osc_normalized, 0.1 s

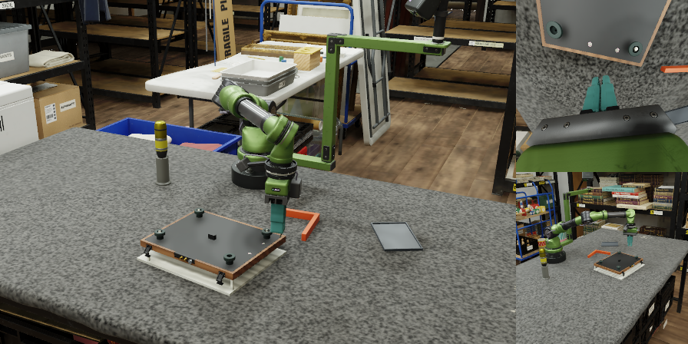R 485 288 117, 1 -2 -100, -97 -25 -1, 6. Camera 1615 794 731, -84 -41 -36, -44 90 1

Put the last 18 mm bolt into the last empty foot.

[0.059, -0.061, 0.005, 0.057, 0.008, -0.088, 1.00]
